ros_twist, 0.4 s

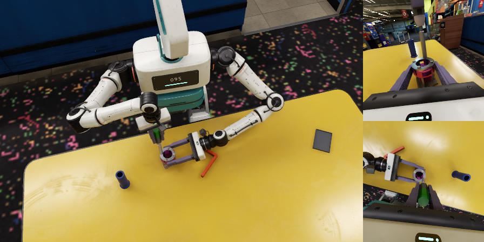R 360 -117 217, 1 1 -100, 22 -98 -1, 28. L 368 -88 55, 6 -97 -22, -100 -6 0, 72. Base. Camera 1045 -69 1379, -54 5 -84, 16 99 -5

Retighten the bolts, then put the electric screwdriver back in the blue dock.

right_twist: {linear: {x: 0.014, y: 0.043, z: 0.041}, angular: {x: 0.00, y: 0.00, z: 0.00}}
right_gripper: {position: 0.018}
left_twist: {linear: {x: 0.000, y: 0.000, z: 0.000}, angular: {x: 0.00, y: 0.00, z: 0.00}}
left_gripper: {position: 0.066}
cmd_vel: {linear: {x: 0.000, y: 0.000}, angular: {z: 0.000}}
